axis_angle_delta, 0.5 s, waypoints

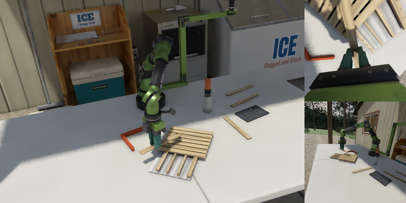R 481 -110 847, 0 -1 -100, 95 32 0, 22. Camera 1477 -346 1622, -85 20 -49, 27 96 -8

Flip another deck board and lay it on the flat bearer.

position: 2.2 5.3 -1.5; rotation: 0.00 0.00 -1.00 42.1; gripper: 2.0
